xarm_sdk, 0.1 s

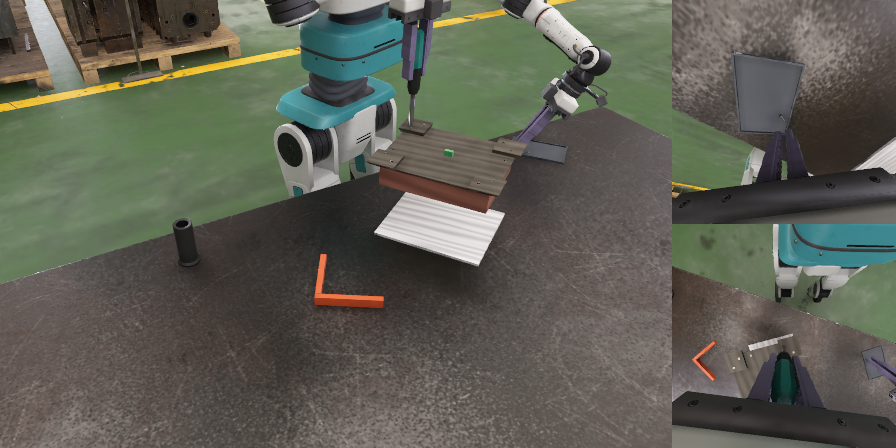R 340 -148 324, -3 1 -100, 13 99 1, 27. L 434 242 44, -40 -31 -86, 60 -80 1, 8. Base. Camera 1045 -1125 802, -56 58 -59, 72 69 0
right.set_servo_cartesian([339.6, -147.8, 323.9, 179.6, -1.7, 172.3])
right.set_gripper_position(178)
left.set_servo_cartesian([434.0, 241.8, 43.8, 179.6, 30.2, 36.9])
left.set_gripper_position(53)
base.move(0.0, 0.0, 0.0)

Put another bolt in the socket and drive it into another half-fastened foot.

right.set_servo_cartesian([340.2, -147.2, 323.1, 179.8, -1.5, 159.8])
right.set_gripper_position(0)
left.set_servo_cartesian([434.1, 242.0, 43.6, 179.6, 30.1, 36.9])
left.set_gripper_position(60)
base.move(0.0, -0.1, 0.0)
